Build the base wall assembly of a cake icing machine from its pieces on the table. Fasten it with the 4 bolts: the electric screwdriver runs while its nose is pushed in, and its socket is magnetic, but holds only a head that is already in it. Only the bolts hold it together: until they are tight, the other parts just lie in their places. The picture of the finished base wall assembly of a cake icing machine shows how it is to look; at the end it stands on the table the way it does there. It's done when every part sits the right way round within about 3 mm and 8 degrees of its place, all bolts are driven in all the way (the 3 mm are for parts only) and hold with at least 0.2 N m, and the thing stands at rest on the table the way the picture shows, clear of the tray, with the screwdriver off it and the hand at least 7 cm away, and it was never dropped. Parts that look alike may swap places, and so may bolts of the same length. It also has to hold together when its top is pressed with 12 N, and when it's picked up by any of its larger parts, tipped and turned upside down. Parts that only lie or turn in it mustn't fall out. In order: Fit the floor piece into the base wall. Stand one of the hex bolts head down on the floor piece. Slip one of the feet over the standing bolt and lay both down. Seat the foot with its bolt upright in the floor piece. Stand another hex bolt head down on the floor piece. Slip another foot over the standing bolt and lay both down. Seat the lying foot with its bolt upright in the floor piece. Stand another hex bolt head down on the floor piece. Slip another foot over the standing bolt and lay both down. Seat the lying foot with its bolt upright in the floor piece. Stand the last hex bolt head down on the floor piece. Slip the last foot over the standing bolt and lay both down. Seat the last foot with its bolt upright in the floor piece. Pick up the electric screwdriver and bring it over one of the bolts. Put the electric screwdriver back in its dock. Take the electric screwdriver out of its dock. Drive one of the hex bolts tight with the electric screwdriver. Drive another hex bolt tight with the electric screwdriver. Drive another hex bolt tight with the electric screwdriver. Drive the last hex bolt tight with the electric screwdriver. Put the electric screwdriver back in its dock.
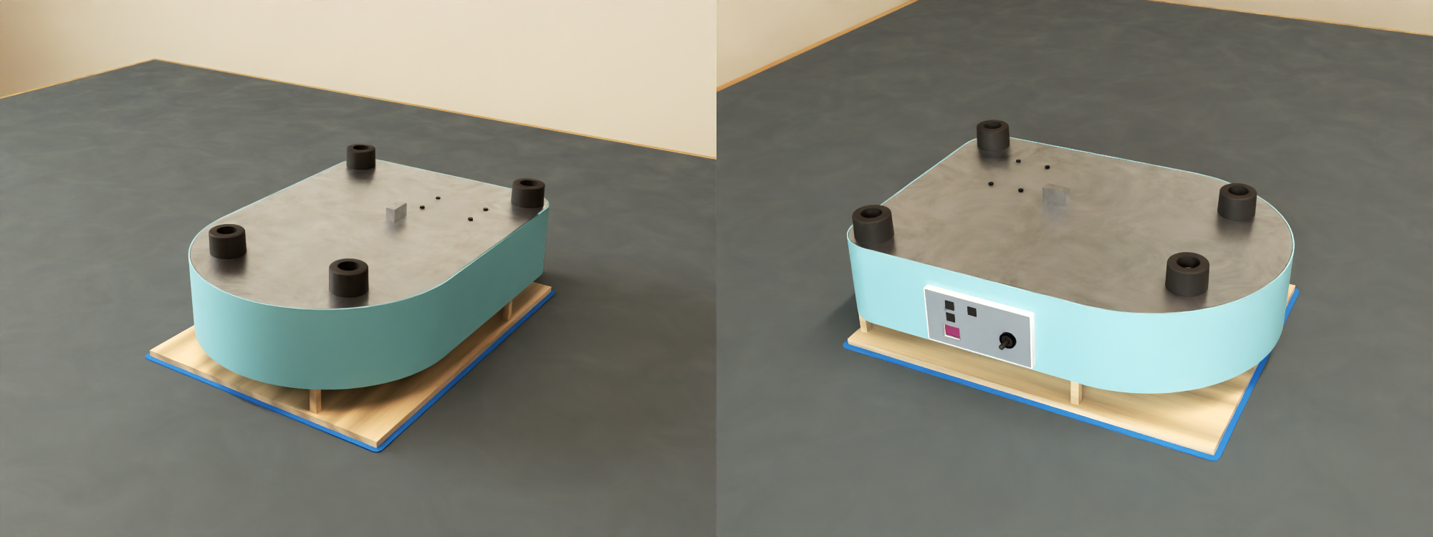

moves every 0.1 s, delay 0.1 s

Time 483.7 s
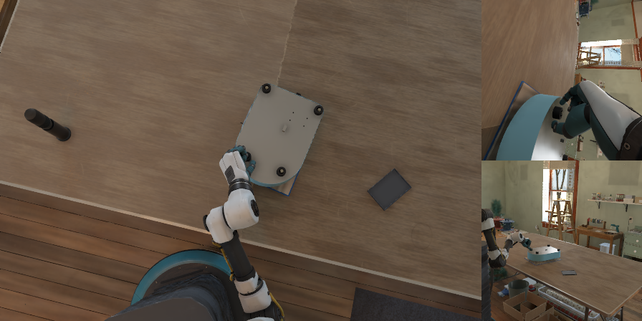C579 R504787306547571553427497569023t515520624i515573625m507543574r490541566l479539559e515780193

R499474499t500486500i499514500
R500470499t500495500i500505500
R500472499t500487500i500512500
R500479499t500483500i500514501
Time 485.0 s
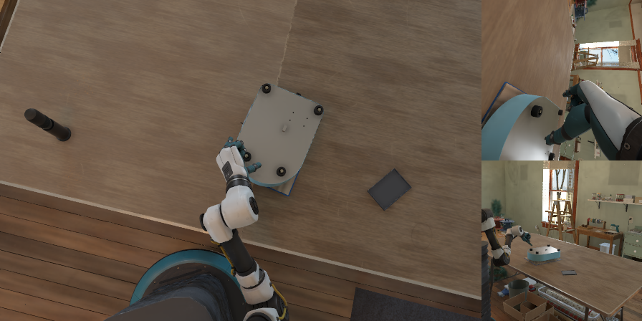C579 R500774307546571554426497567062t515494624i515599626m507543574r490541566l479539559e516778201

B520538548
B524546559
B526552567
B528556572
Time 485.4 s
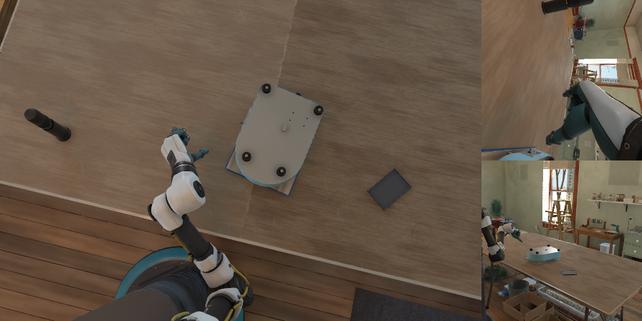C579 R458773316537571560417497555062t515494624i515599626m507543574r490541566l479539559e492779212

B528557574
B527555572
B525550566
B523545558
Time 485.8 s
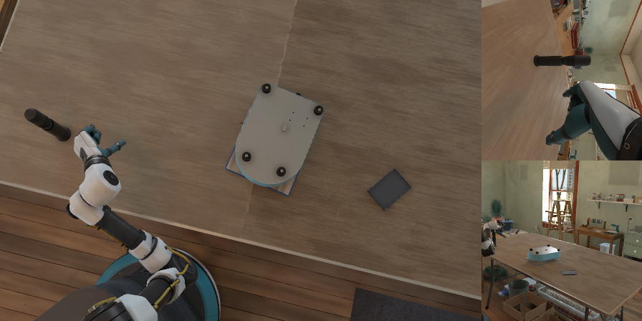C579 R406774318525571566408497538062t515494624i515599626m507543574r490541566l479539559e456778224

B519536547
B514526535
B509515521
hold
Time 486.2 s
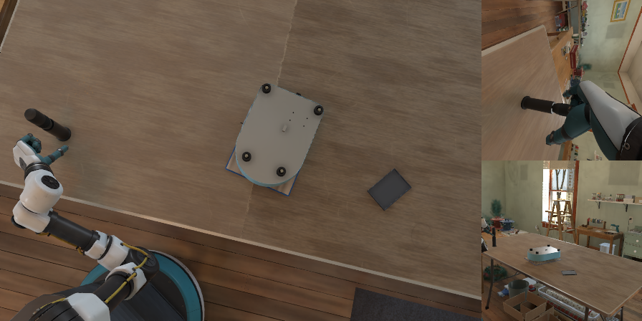C579 R364774312515571569403497524062t515494624i515599626m507543574r490541566l479539559e431778228

hold
hold
hold
hold
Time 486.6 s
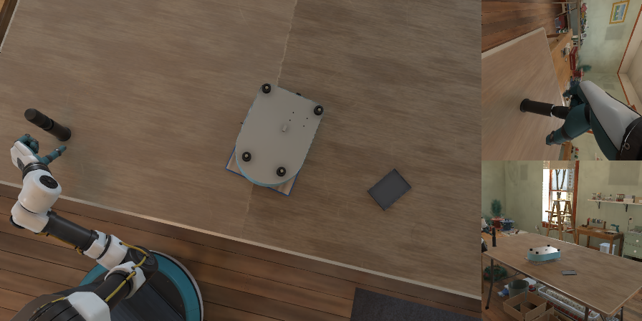C579 R364774312514571569403497523062t515494624i515599626m507543574r490541566l479539559e429778228

hold
hold
hold
hold
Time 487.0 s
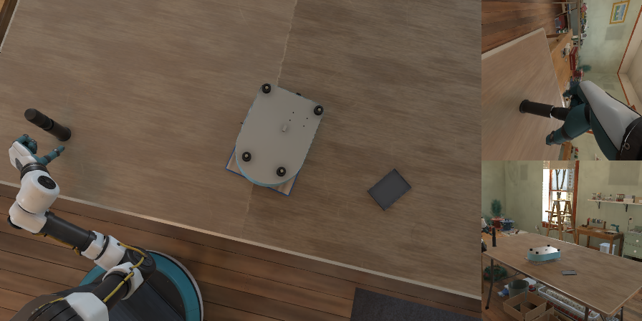C579 R363774312514571569403497523062t515494624i515599626m507543574r490541566l479539559e428778228

hold
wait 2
R499498499501500500500
R499498499503498499500
R499498500507496498500
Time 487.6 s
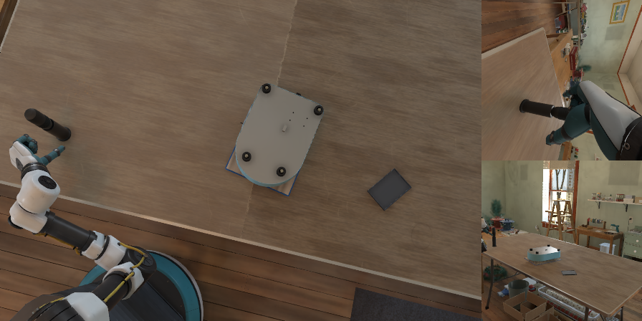C579 R363774312514571569403497523062t515494624i515599626m507543574r490541566l479539559e428778227

R498497501511495497500
R498496502514494497500
R497495502515492497500
R498495502516491496500
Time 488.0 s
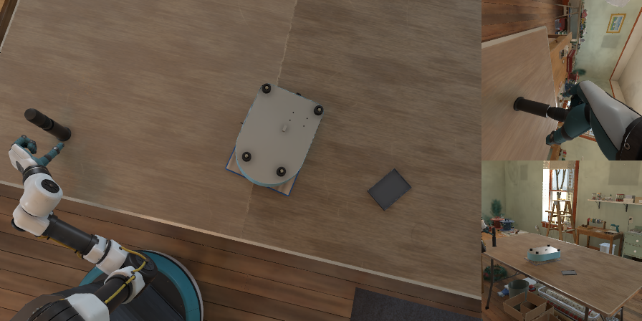C579 R363773313512563577402498518062t515494624i515599626m507543574r490541566l479539559e429779224

R498496502517492496500
R498496503517492496500
R497497503515492496500
R497497503513493497500
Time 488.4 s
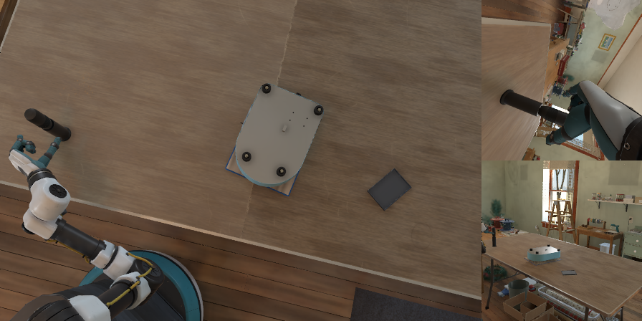C579 R362771315505541591400501505062t515494624i515599626m507543574r490541566l479539559e434779220

R498500502510495498500
R499501501506497499500
hold
R499499499
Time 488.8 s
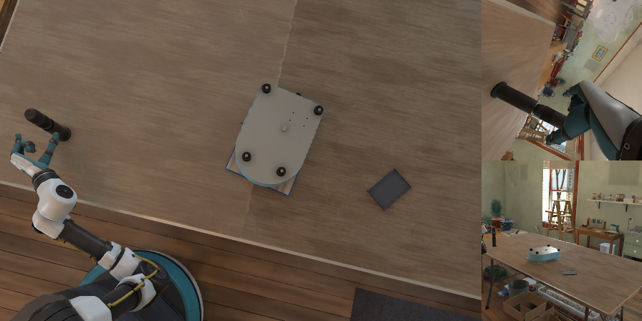C579 R361770317499528596400504498062t515494624i515599626m507543574r490541566l479539559e438778219

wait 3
Ri501501500m500500501
Rt500499500i502502500m499501512r500499505l500499501
Rt500496499i504505499m498513534r499502527l501497514
Rt500495499i505506499m497544547r497528551l499510539
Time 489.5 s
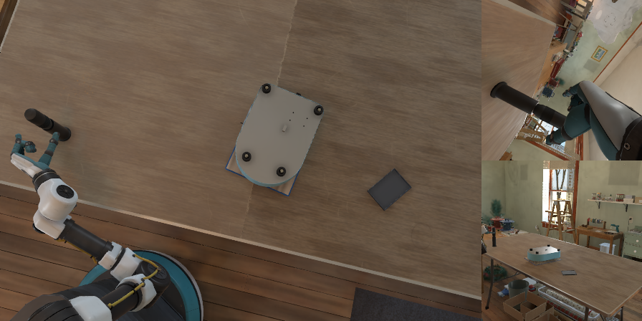C579 R361770317498527596400504497062t515494624i516599626m506543577r490540567l479539560e438778219

Rt500495499i504506499m498558537r496557549l494543546
Rm499549516r498558527l492565527
Rm500522501r500540505l494551505
Rm501509499r501518498l498527493
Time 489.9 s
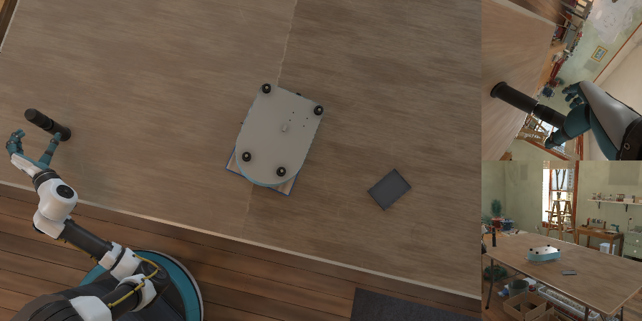C579 R361770317498528596400504497094t515489623i520604625m503591626r487578622l476562607e438778219

Rl500509496
hold
Rm500501500
hold
hold
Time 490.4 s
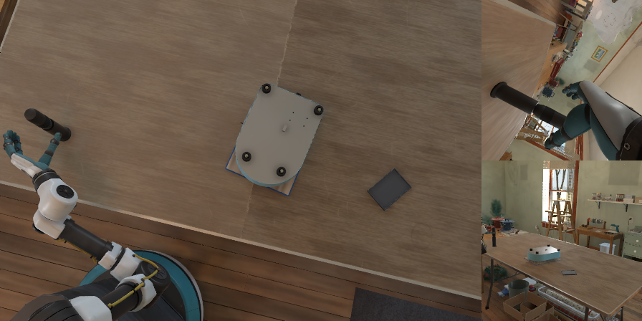C579 R361770317498528596400504497096t515488623i521606624m504606625r488606622l472604602e438778219

Rl500501500
hold
R499500502t500502501i500498501m500498500r500498500l500499500
R498502509
R497504518t500506502i500494502m500499501r500496500l500498501
R496505525t500513503i500491502m500498501r500497500
R496506529t501520504i500489503m500496501r500495500l499499501
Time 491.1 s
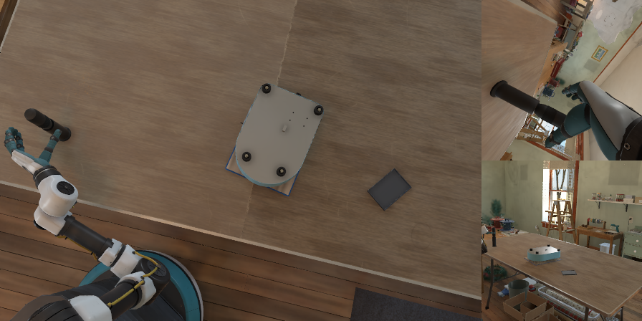C579 R361771319498528596400504497096t515490624i521604625m504605625r488604622l473600604e438778222

R496506529t501528502i500486502m500493500r500496500
R496505527t501520501i500490501
R497504523t501519499i500490500m500495500r500498500l500499500
R498503519t501513497i500493499m500495500
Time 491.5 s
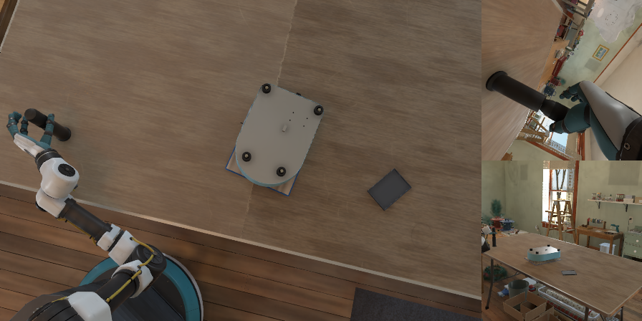C579 R359774331498528596400504497065t516514628i521589628m504599626r488599622l472598605e435776230

R499503516t500510497m500495500r500496500l500498501
R498502515t499485498i500500498m500487500r500486500l500491504
R498503513t498466497i500514498m500501499r500498500l501497501
R498502510t499467498i500516498m500505499r500504500l500502499
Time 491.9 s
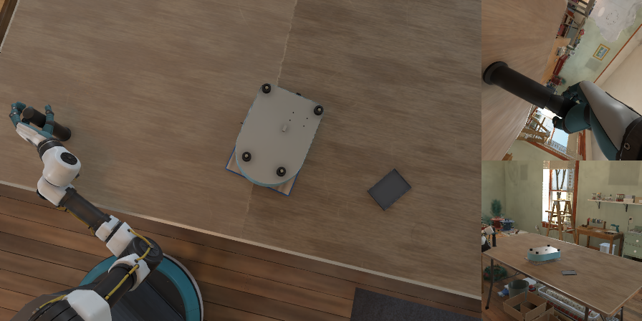C579 R359776339498528596400504497044t516526625i521580627m504591626r488593622l472595607e432775235

Rt500483499i500512499
Rt500497500
hold
Rt500513500i500488500m500488500r500490500l500488502
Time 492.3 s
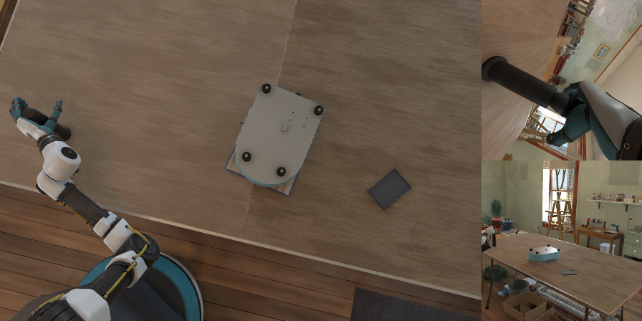C579 R358777342498528596400504497085t515496624i521596625m504596625r488596622l472595607e431774236

R500498499t500514500i500487500r500489500
Rt500514500i500488500m500488500r500489500l500489501
Rt500512500i500488500m500488500r500489500l500489500
Rt500512500i500488500m500488500r500488500l500495500
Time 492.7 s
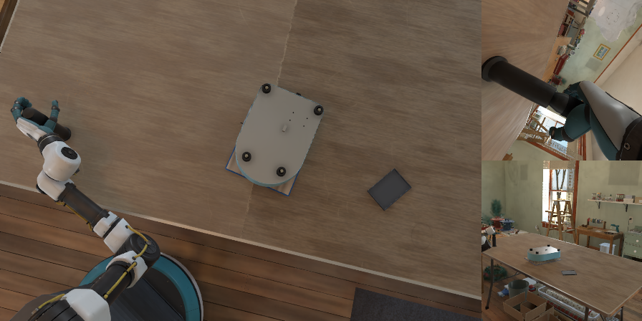C579 R358777342498528596400504497059t515510624i521584625m504584625r488586622l472583609e431774236

Rt500501500i500497500m500497500r500493500
Rt501507500i500497500m500499500r500493500l500497500
Rt501517497i500492499m500497499l500497500
Rt502529493i500485497m500492498
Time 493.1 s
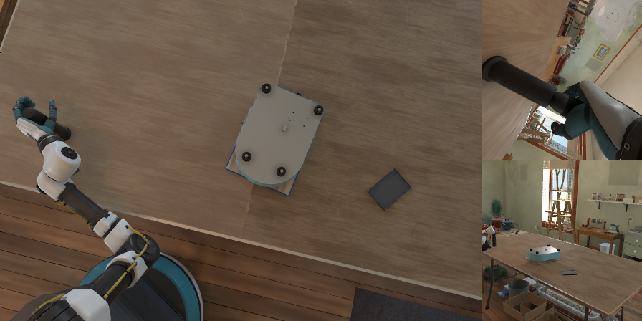C579 R358777342498528596400504497043t515518624i521575625m504576625r488575622l472577609e431774236

Rt502527491i500484496m500490498
Rt499488503i500505501m500500501
Rt498476506
Rt498472507
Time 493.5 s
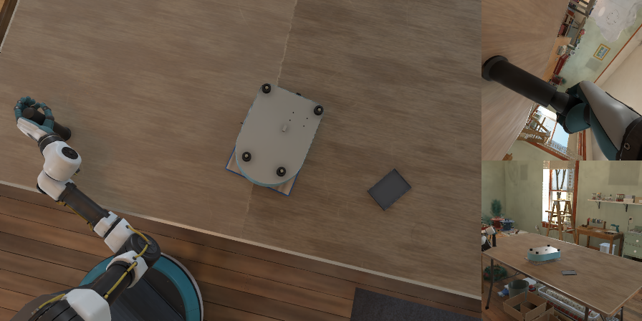C579 R358777342498528596400504497007t516542619i521561623m504567624r488572622l472574609e431774236

Rt500490502
Rt500501499
Rt500513499i500496500m500496500r500494500l500495500
Rt500509499
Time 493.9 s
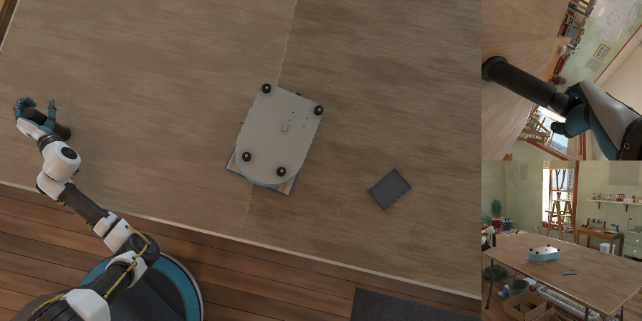C579 R358777342498528596400504497038t515518625i521572625m504572625r488572622l472574609e431774236

Ri500496500m500495500r500494500l500495500
Ri500496500m500495500r500494500l500495500
Rt500499500i500496500m500496500r500494500l500495500
Ri500496500m500495500r500494500l500495500
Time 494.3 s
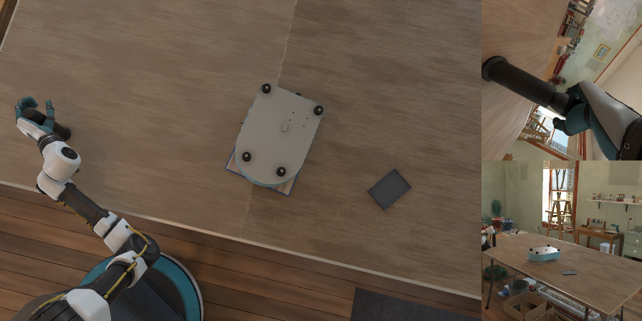C579 R358777342498528596400504497025t515527624i521567625m504567625r488565622l472569609e431774236

Ri500495500m500495500r500494500l500495500
Ri500495500m500495500r500494500l500495500
Ri500495500m500495500r500494500l501494500
Ri500495500m500495500r500494499l501494500
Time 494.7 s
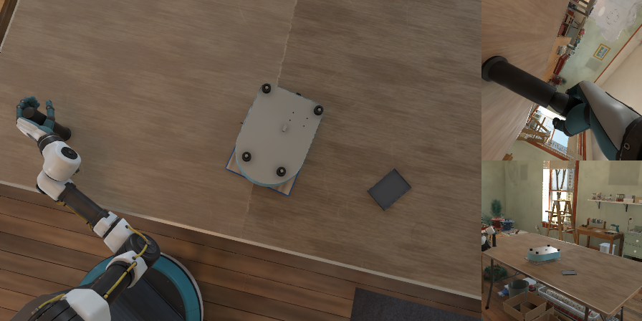C579 R358777342498528596400504497019t515526624i521561625m504560625r488557622l472561609e431774236

Ri500495500m500495500l500494500
Ri500495500m500495500l500495500
Ri500495500m500495500
Rt500505500i500499500m499500500
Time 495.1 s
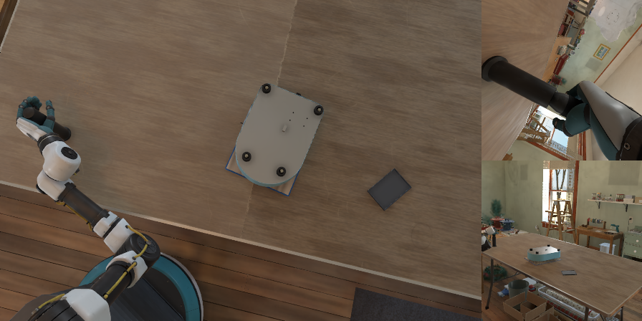C579 R358777342498528596400504497013t515526624i521555626m504554625r488551621l472554609e431774236

Rt501516497i500494498m500498499
Rt503527492i499488495m500495497r500498500l500499500
Rt504531488i499485493m501492496r500497500l500498499
Rt503523490
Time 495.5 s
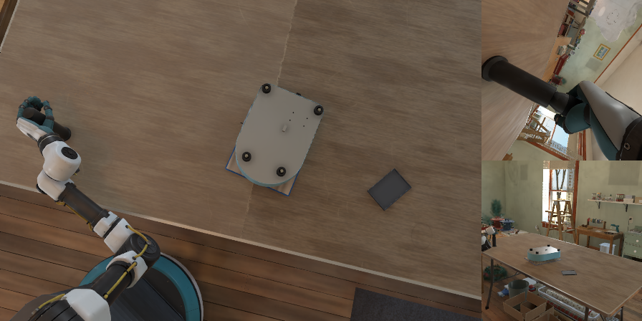C579 R358777342498528596400504497000t515538622i520548624m504550624r488550621l472553609e431774236

Rt503522490i500487494m500495498r500498500
hold
Ri501485493m500495498
Rt504522490m501495498
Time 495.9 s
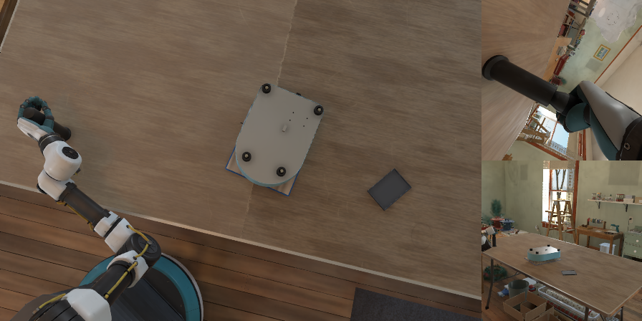C579 R359777342498528596400504497000t514541621i517550624m504547623r488547621l472551609e432774236

hold
Ri501484493
hold
Rt504523490
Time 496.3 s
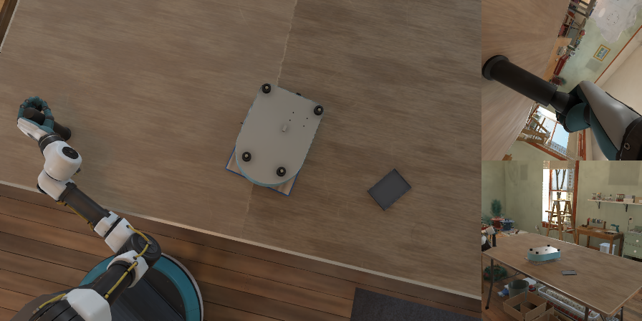C579 R359777342498528596400505497000t515541621i519549624m505546623r488547621l472551609e432774236

R498495499m500495498
R498491499l501500500
R498483499
R499475499i499484493m500495497
